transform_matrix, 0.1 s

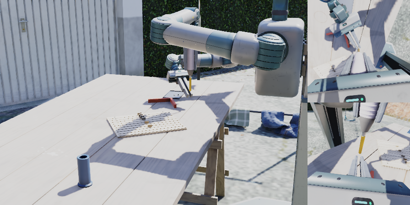R 481 -171 70, -56 66 -50, 76 65 0, 10. L 472 -159 212, 0 0 -100, -92 -40 0, 35. Base. Camera -41 1696 618, 34 -89 -29, -94 -35 -2
right matrix: -0.328 0.760 -0.561 0.481 0.382 0.650 0.657 -0.171 0.864 0.001 -0.504 0.070; gripper: 0.010
left matrix: 0.403 -0.915 0.001 0.472 -0.915 -0.403 -0.005 -0.159 0.005 0.001 -1.000 0.212; gripper: 0.035
base: 0.000 0.000 0.000

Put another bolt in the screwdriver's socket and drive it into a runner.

left matrix: 0.403 -0.915 0.002 0.471 -0.915 -0.403 -0.004 -0.158 0.004 0.000 -1.000 0.218; gripper: 0.000
